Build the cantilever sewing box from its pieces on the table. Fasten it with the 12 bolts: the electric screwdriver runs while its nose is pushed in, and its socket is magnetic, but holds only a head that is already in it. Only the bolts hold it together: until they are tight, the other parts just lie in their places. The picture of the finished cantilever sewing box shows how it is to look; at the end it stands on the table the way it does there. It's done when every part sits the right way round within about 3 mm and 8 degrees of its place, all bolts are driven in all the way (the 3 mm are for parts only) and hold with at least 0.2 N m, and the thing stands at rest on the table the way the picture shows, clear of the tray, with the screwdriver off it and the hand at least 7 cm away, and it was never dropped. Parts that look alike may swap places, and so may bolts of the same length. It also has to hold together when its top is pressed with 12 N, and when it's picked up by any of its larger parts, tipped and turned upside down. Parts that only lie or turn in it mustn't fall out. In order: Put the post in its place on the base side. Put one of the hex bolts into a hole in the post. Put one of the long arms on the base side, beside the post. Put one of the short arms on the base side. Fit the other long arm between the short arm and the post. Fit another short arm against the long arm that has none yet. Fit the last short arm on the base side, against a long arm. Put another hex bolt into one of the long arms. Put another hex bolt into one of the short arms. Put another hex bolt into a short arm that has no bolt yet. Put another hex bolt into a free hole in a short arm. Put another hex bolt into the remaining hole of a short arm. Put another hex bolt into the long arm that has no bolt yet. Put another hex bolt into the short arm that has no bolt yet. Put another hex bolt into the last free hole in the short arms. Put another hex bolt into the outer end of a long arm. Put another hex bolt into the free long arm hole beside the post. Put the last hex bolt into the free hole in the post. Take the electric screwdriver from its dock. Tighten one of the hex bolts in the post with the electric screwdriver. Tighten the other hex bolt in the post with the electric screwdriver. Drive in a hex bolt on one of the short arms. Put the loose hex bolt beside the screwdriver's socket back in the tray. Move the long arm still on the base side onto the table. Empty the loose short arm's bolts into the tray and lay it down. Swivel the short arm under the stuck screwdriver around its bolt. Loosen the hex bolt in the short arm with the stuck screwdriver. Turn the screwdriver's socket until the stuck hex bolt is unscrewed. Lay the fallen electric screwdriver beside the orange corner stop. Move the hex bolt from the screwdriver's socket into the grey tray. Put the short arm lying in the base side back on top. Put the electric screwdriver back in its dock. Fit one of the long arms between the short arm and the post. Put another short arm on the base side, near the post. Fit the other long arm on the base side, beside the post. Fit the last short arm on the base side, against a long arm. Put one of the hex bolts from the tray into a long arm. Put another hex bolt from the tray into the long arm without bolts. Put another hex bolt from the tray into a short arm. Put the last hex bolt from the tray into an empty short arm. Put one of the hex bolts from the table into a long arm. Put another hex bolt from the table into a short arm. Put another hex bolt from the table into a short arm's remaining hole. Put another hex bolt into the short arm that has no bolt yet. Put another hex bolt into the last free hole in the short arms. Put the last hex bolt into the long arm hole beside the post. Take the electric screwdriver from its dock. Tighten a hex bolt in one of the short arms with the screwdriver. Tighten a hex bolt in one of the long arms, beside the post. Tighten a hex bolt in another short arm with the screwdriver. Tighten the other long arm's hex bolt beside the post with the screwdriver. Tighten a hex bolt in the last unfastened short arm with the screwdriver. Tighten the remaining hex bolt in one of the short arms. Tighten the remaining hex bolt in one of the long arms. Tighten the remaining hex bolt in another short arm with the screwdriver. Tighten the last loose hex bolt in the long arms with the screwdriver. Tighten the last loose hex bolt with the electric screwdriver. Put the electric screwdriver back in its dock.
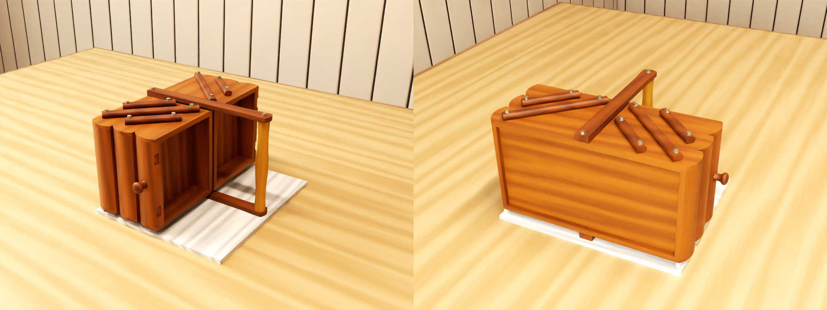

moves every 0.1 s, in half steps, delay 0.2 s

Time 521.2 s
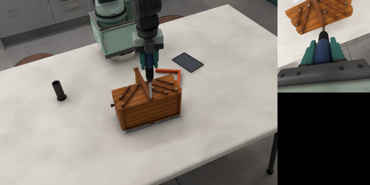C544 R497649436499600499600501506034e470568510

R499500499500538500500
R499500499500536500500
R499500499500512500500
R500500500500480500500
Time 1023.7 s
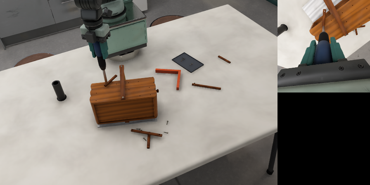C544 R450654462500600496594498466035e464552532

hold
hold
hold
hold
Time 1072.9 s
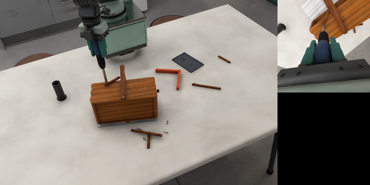C544 R449653463503600491594494466034e456550536

hold
hold
hold
hold
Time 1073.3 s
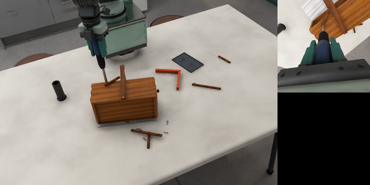C544 R449653463503600491594494466034e456550536

hold
hold
hold
hold
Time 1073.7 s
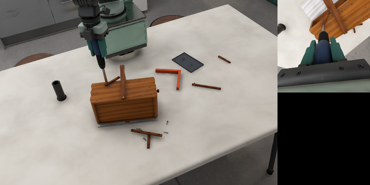C544 R449653463503600491594494466034e456550536

hold
hold
hold
hold
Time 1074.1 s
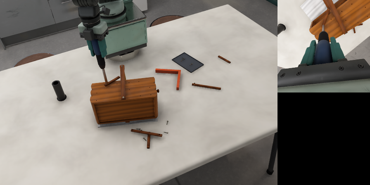C544 R449653463503600491594494466034e456550536

R503502500500500497514
hold
hold
R500502500
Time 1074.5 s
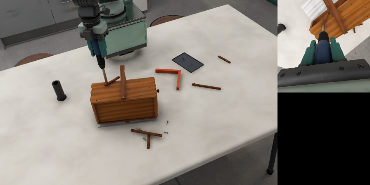C544 R449653463503600491594494466036e456550536

R500502500500498497500
R500500500501492499500
R499498499501482501500
R500500500500462503500
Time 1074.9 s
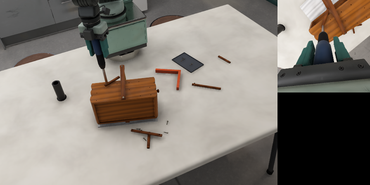C544 R450653463505600491594493467048e456550536

R500500500500444503500
R500498500501438504500
R501498501500436506500
R501500501500436506500
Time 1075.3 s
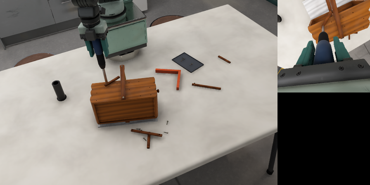C544 R450653463505600493600495499048e455550535

R500500500501440504500
R500500500500452503500
R500500500500466503500
R499500501501482501500
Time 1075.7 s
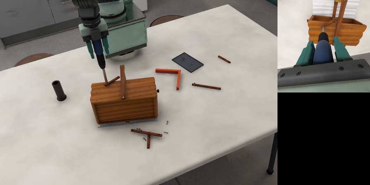C544 R450653463504600496590499544048e453550534

hold
R500500500
hold
hold
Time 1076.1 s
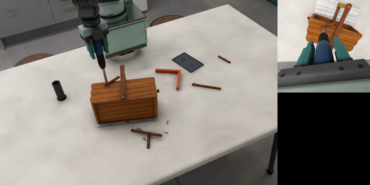C544 R450653463503600496584499554048e453550534

hold
hold
hold
hold
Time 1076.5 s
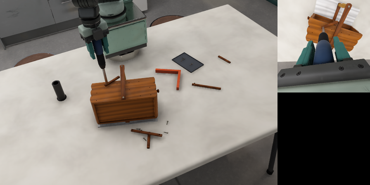C544 R450653463503600496584499554048e453550534

hold
hold
hold
R500502500
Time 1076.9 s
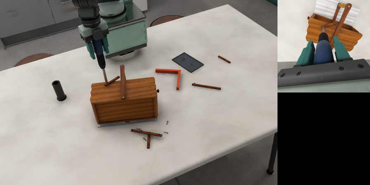C544 R450653463503600496584499554048e453550534

R500504500
hold
R500500500
hold
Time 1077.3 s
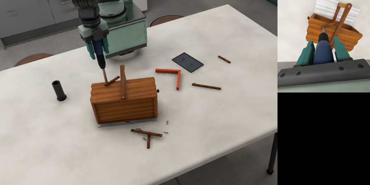C544 R450653463503600496584499554048e453550534

hold
hold
hold
R500500500500500500491
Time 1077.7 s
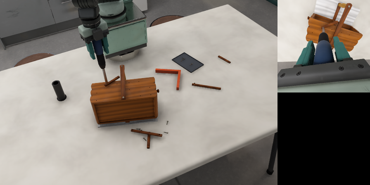C544 R450653463503600496584499554048e453550534

hold
hold
hold
hold
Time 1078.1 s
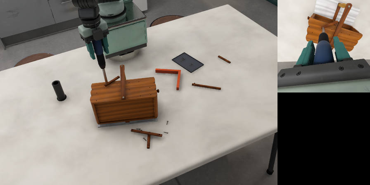C544 R450653463503600496584499554048e453550534

hold
R500500500500500500460
hold
hold
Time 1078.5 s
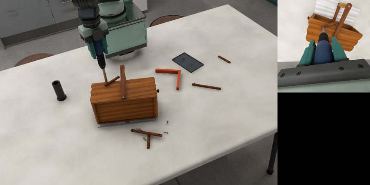C544 R450653463503600496584499554035e453550534

hold
hold
hold
hold
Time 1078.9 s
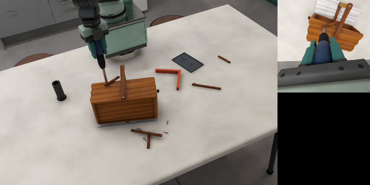C544 R449653463503600496584500554034e453550534

hold
hold
hold
hold
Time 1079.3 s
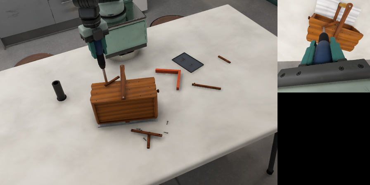C544 R450653463502600496584500554034e453550534

hold
hold
hold
hold
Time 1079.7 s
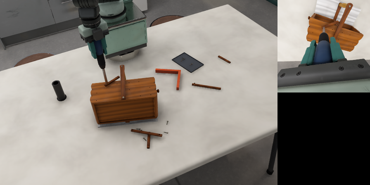C544 R449653463503600496584500554034e453550534

R501502501
R501504501
R501506501
R500510500
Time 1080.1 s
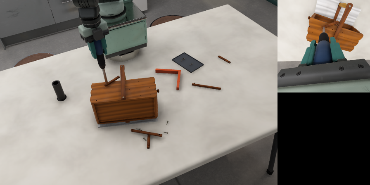C544 R449653463503600495584500554034e453550534

R500510500503500497500
R501510501
hold
hold
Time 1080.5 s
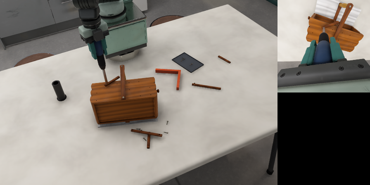C544 R449654463503600496584500554034e453551534

hold
hold
hold
hold
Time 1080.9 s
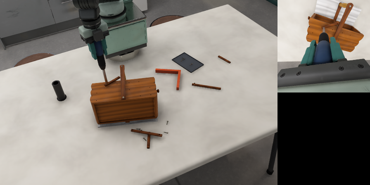C544 R449654463503600495585500553034e453551534

hold
hold
hold
hold
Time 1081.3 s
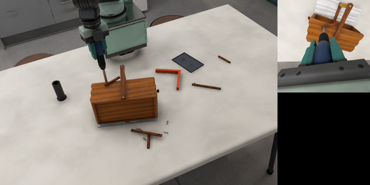C544 R449654463502600496585500553034e453551534

hold
hold
hold
hold
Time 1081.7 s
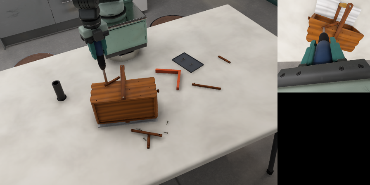C544 R449654463502600496585500553034e453551534

hold
hold
hold
hold
